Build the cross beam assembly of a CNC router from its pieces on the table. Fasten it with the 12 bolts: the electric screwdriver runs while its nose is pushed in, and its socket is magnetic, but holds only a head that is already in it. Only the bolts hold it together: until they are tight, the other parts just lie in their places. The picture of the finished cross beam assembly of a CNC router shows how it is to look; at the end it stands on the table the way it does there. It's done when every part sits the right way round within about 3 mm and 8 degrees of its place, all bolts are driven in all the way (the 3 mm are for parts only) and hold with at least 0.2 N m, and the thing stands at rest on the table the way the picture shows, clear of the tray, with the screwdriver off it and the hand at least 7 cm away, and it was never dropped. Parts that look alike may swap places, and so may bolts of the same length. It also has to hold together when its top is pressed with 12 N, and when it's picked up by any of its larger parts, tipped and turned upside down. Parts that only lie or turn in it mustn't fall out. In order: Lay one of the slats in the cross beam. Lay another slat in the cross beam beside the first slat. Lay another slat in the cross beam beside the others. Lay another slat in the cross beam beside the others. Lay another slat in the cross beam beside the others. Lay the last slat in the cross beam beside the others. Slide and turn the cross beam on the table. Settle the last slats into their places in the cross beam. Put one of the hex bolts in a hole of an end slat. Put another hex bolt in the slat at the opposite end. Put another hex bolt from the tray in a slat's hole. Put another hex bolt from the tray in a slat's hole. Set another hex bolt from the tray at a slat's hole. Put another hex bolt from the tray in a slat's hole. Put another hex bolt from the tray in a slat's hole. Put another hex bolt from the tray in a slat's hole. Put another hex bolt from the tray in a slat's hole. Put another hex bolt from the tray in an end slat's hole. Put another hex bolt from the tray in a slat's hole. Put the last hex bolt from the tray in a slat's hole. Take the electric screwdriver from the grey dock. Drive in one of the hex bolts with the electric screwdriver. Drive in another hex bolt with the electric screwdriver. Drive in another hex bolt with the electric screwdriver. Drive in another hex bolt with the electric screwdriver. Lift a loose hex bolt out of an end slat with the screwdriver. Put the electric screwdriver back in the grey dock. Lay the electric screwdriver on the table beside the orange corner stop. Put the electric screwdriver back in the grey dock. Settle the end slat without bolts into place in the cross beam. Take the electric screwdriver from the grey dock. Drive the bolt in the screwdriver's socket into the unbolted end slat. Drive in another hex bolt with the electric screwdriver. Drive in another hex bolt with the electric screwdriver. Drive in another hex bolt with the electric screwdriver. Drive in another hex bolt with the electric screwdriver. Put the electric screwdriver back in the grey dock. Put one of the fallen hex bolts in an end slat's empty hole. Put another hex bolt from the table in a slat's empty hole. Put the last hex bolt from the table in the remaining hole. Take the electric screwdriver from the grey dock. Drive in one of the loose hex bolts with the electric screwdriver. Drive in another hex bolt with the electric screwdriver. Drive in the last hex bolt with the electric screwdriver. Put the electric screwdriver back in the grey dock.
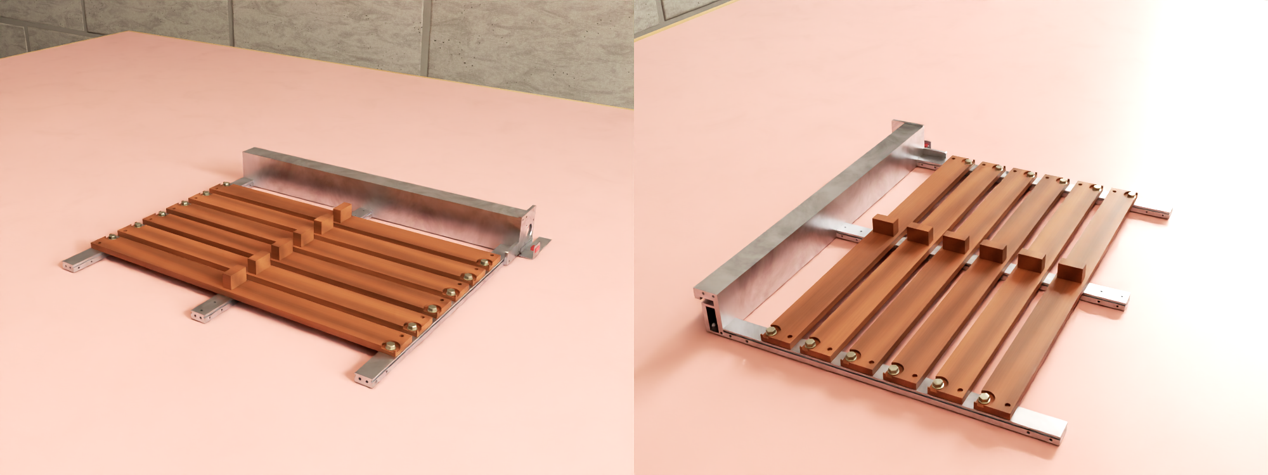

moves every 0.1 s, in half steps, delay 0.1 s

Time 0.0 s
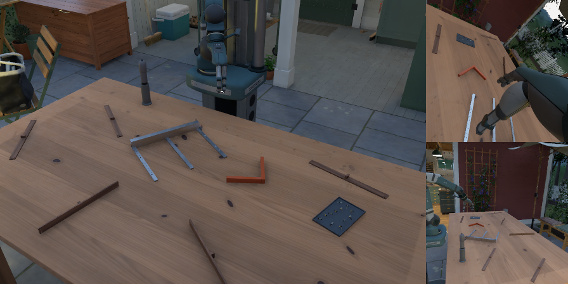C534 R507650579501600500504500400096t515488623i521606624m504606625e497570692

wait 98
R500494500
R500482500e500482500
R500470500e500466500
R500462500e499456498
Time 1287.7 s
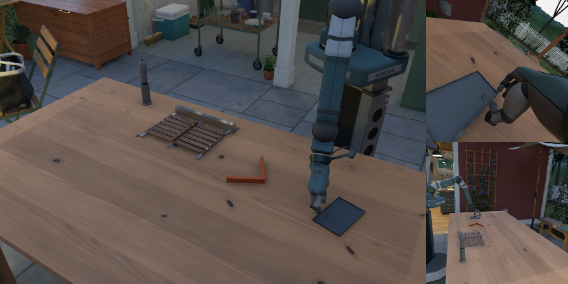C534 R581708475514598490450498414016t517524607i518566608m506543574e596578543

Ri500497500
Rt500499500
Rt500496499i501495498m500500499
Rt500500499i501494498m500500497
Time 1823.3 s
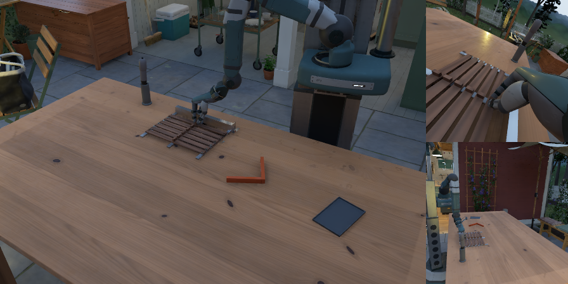C534 R482708609477594476420496560000t515536624i516554626m507545563e530573605

R502506499
R502506499501500502500
R502504499
hold
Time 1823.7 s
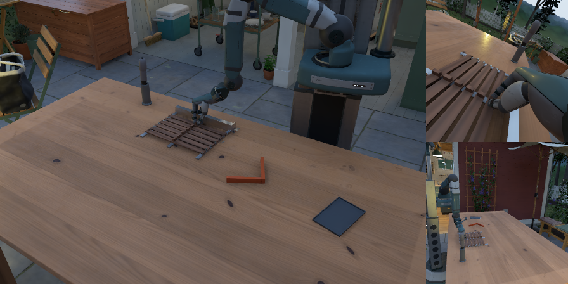C534 R482709609475594476420494560000t515536624i516554626m507545563e529574605

hold
hold
hold
hold
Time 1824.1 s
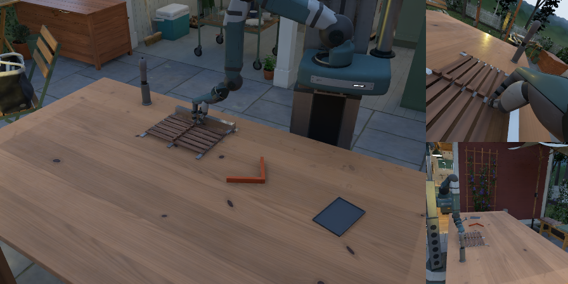C534 R482709609475594476420494560000t515536624i516554626m507545563e529574605

hold
hold
hold
hold
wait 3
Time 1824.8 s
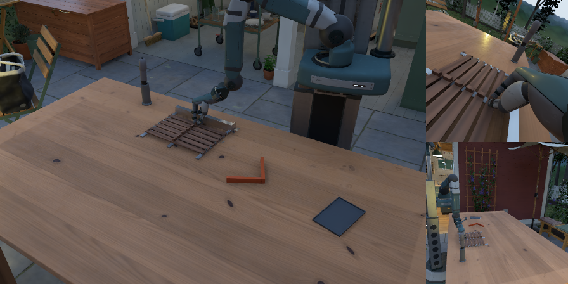C534 R482709609475594476420494560000t515536624i516554626m507545563e529574605

hold
hold
hold
hold
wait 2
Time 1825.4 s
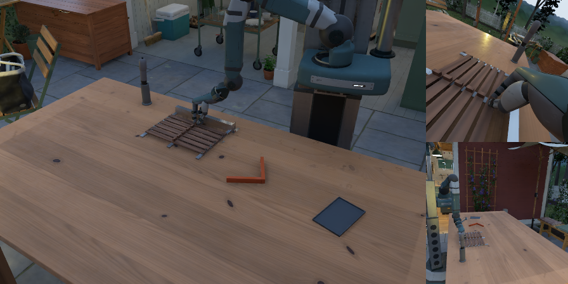C534 R482709609475594476420494560000t515536624i516554626m507545563e529574605

hold
hold
hold
Rt500505499i501494498
Rt500501500i500499500
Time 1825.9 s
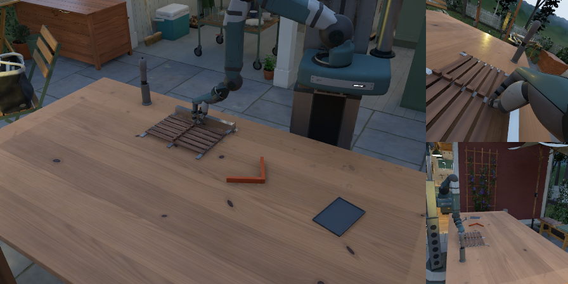C534 R482709609475594476420494560000t515536624i516554626m507545563e529574605

Rt500498500i500501500
Rt500496500i500503500
R500502500t500493500i499508499m500500501
Rt499486500i498516500m500499505
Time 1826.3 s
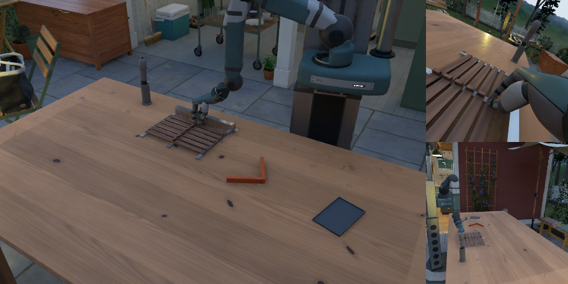C534 R482709609475594476420494560000t516536624i516557626m507545563e529575605

Rt499484500i499510499m500499504
Rt499485500m500498508
Rm499499507
Rt499497501i500499500
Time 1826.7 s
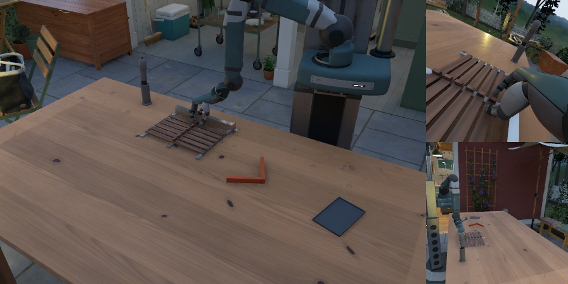C534 R482709609475594476420494560020t516521623i515568625m507543571e529575605

Rt499499501m500500502
Rt499500501m500501502
Rt499501501
hold
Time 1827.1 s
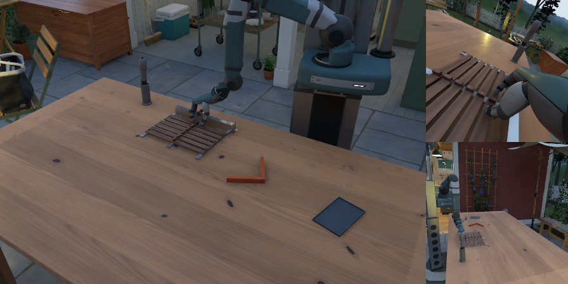C534 R482709609475594476420494560020t515521624i515567625m506543574e529574605

Rt499502500
Rt499502500
Rt499503500
R498502501
R498498501t499503500
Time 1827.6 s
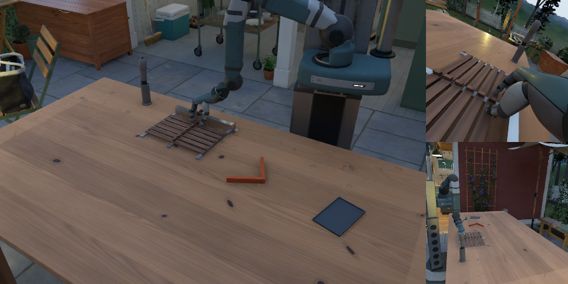C534 R482708609475594476420495560019t515522625i515567625m506544574e529574605

R499492503t500503500
R504484503
R515478499
R526478497
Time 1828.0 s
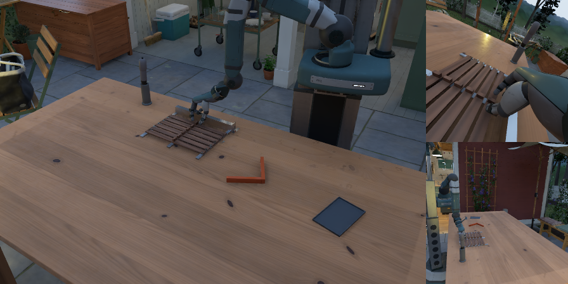C534 R482707609475594476420494560015t515525625i515567625m506544574e530573605

R537486496500502500500
R539494497
R530498497
R520498499
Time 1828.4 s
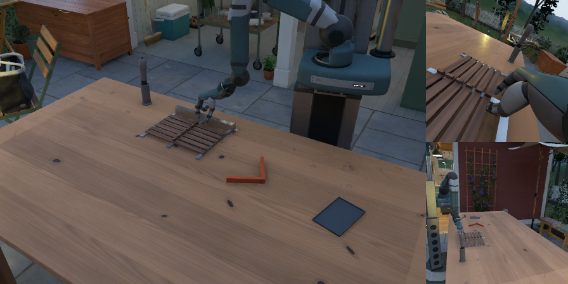C534 R489703609475594476421494561015t515526625i515567625m506544574e532569605

hold
R502500499
hold
hold
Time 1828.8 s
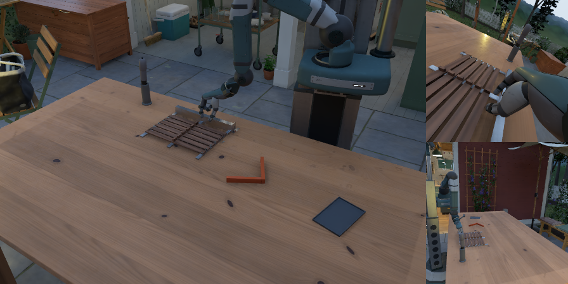C534 R492703608475594477421494561015t515526625i515567625m506544574e532568605

hold
hold
hold
hold
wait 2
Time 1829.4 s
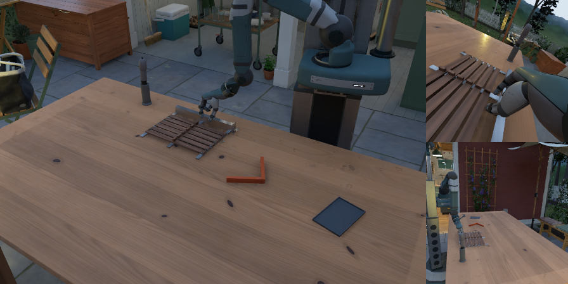C534 R492703608475594477421494561015t515526625i515567625m506544574e532568605

hold
hold
hold
hold
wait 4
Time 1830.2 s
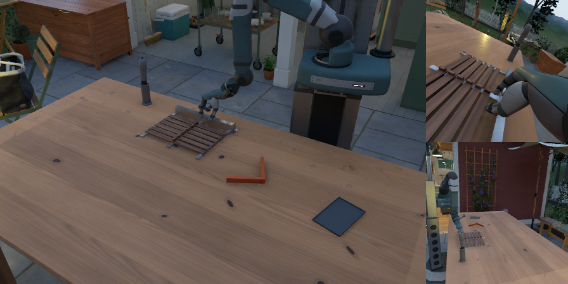C534 R492703608475594477421494561015t515526625i515567625m506544574e532568605

hold
hold
hold
hold
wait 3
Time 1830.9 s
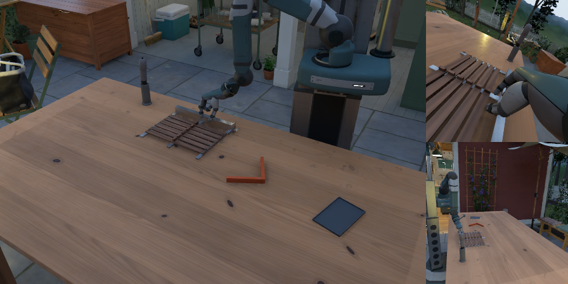C534 R492703608475594477421494561015t515526625i515567625m506544574e532568605

hold
hold
hold
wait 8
R500494500
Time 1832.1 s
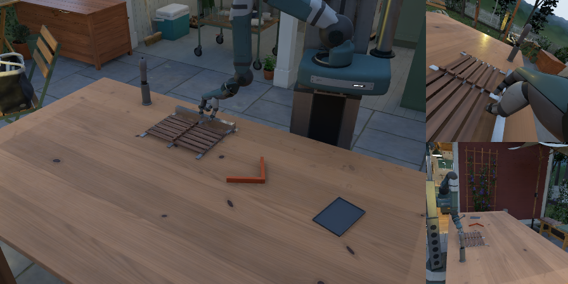C534 R492703608475594477421494561015t515526625i515567625m506544574e532568605

R502484499
R502482499
R502490499
hold
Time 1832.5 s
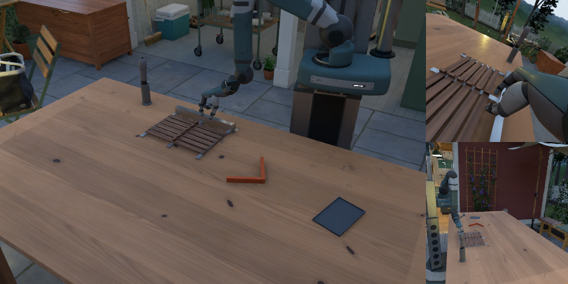C534 R492700608475594477421494561015t515526625i515567625m506544574e533566605

hold
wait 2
Rt500499500i500502501
Rt500491501i500512502m500500511
Rt500478502i500523502m499510532
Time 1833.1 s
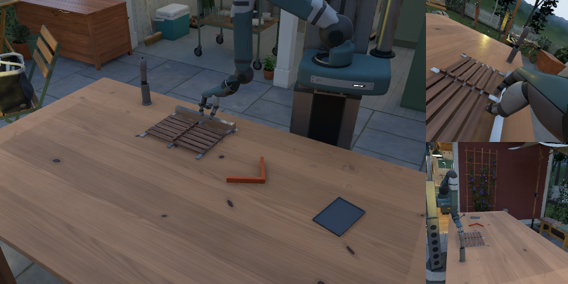C534 R492701608475594476421494561015t515526625i515568626m506544574e534566605

Rt501471500i504531499m498538546
Rt501472497i505523497m498559537
Rt500482496i506515497m499551517
R500498500i503507498m500526502
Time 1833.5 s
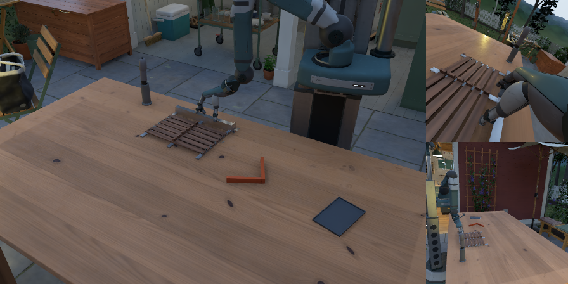C534 R492701608475594476421494561076t516497626i518599626m504578623e534566605

Rm500510499
hold
Rm500502500
R500496500t500505501i500498500m500499500
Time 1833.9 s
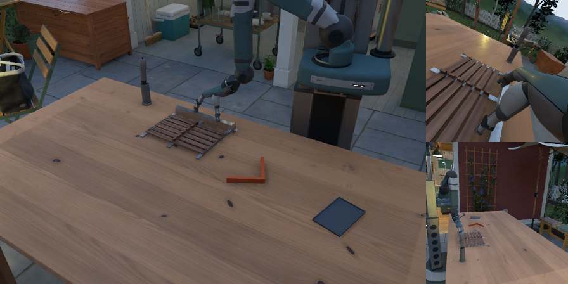C534 R492700608475594476421494561096t515488623i521606624m504606625e534566604

R499480503508492502500t500509502i500497501m500498500
R500462504518484504500t500512503i500494502m500495501
R501456506524480503500t500499500i500498501m500497500
R498456508527478504500t500496499m500498500
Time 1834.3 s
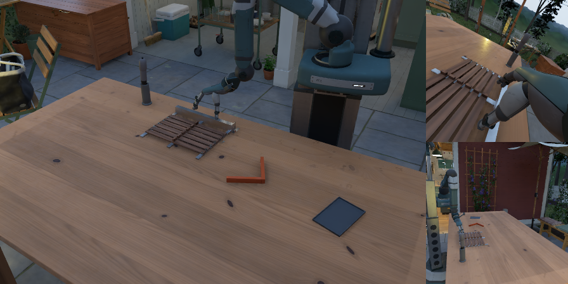C534 R492696609475595481418489556092t515496625i521603625m504604625e536562604

R496458509527478504500t500495499
R491462509529478503500
R488468511529478503500
R480472513529478503500
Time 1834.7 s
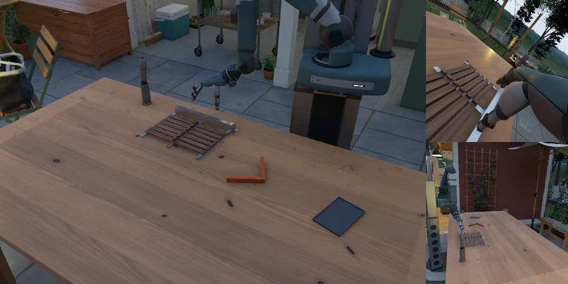C534 R491686612474597499409476535095t515492624i521601626m504602625e541554603

R474478514531478504500
R470484516531480504500
R469488519529482503500
R469492519530482502500
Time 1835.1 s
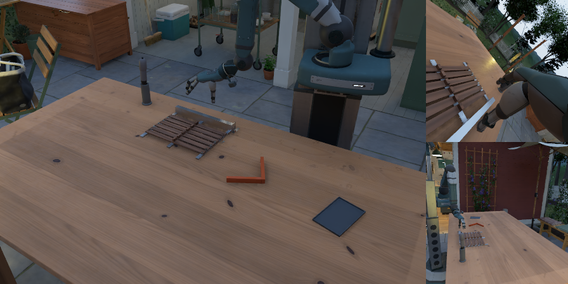C534 R485682616471594517406468514095t515492624i521601626m504602625e542554603

R469494519531482504500
R469496519531482504500
R469496519533482503500
R469496519533484503500
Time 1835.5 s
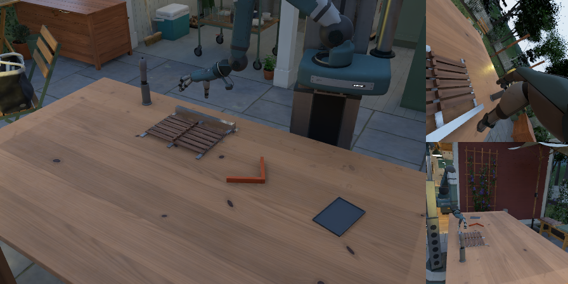C534 R479680620466588532406466495095t515492624i521601626m504602625e540556604

R468494517533484503500
R470496516533484503500
R468494517533486503500
R467494518533486503500
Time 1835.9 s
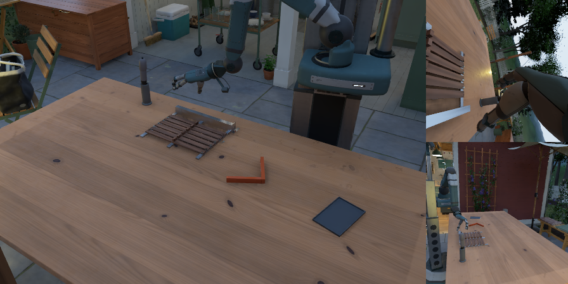C534 R471679625460577549409468475095t515492624i521601626m504602625e538559604

R467494518533486503500
R466492516535486502500
R467492515535488502500
R466492516535488502500
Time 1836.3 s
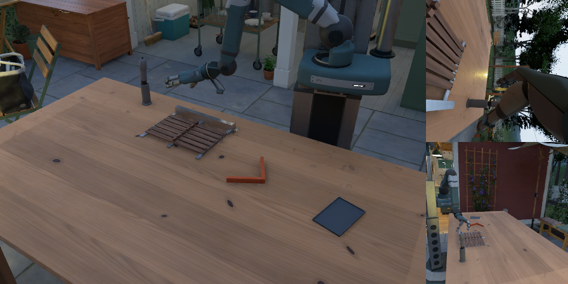C534 R464677629453562563412476458095t515492624i521601626m504602625e535563605

R467492518535490502500
R466490516535490502500
R464490517536490503500
R461490516536492503500
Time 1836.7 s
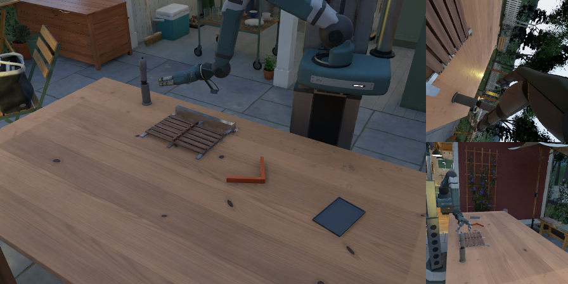C534 R456674634447543573417488446095t515492624i521601626m504602625e533567605

R458488518535492502500
R454488520535494502500
R448490521532494501500
R443490521526496502500
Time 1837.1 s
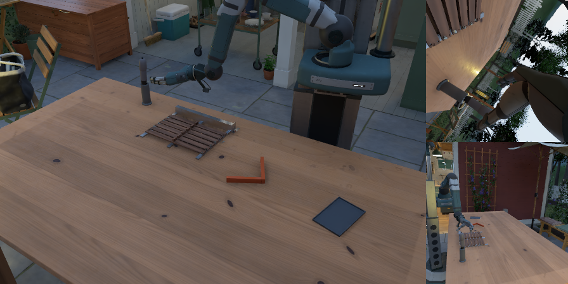C534 R446671638442522578420502440095t515492624i521601626m504602625e530573606

R446494522514498501500
R451498522504500500500
R459500517
R472500511
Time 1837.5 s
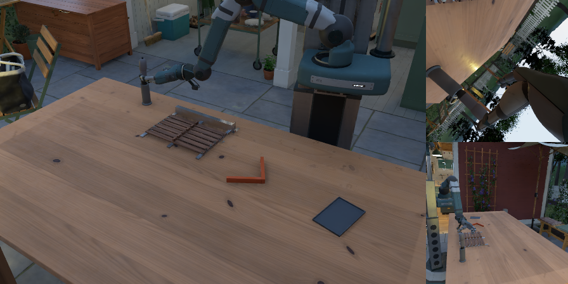C534 R435669643441511580421509440095t515492624i521601626m504602625e528579608

R486500503
hold
R499500498
hold
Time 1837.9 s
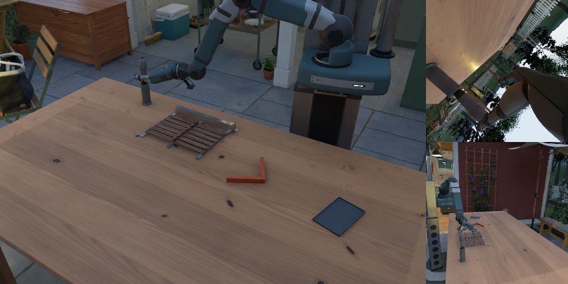C534 R431669645441512580421509440095t515492624i521601626m504602625e528581608

hold
hold
hold
hold
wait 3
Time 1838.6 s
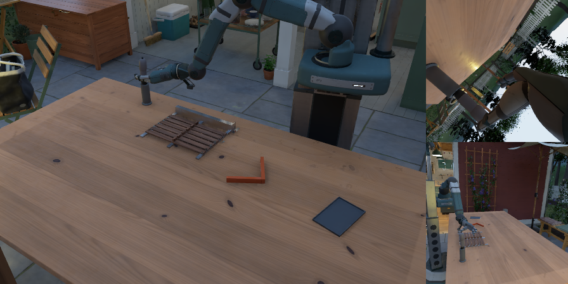C534 R431669645441512580421509440095t515492624i521601626m504602625e528581608

hold
R500500500500500500500
hold
hold
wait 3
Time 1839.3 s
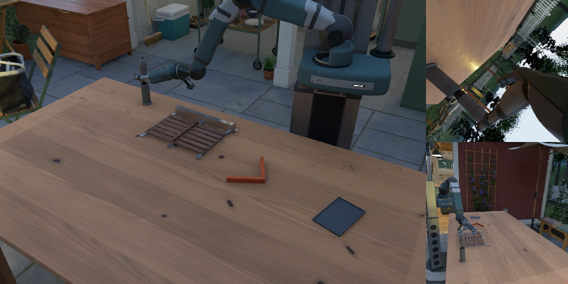C534 R431669645441512580421509440095t515492624i521601626m504602625e528581608

hold
hold
hold
hold
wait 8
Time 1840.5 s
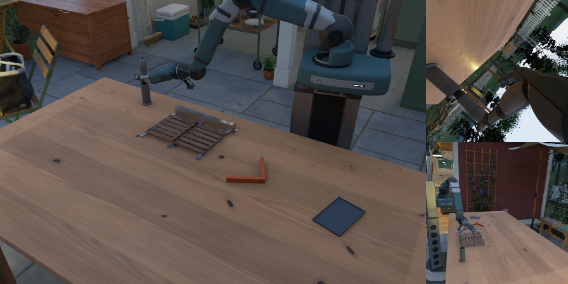C534 R431669645441512580421509440095t515492624i521601626m504602625e528581608

hold
hold
hold
hold
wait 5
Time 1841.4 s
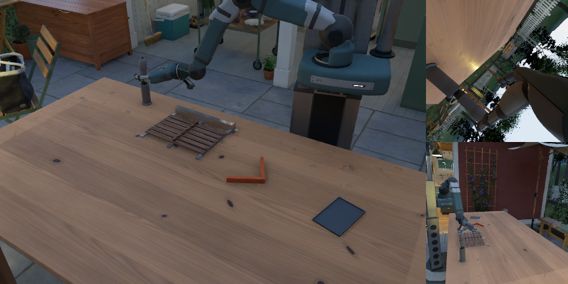C534 R431669645441512580421509440095t515492624i521601626m504602625e528581608

R499498503
R492500515500502500500
R482504535500504500500
R471510556500508500500
R462510573498508501500
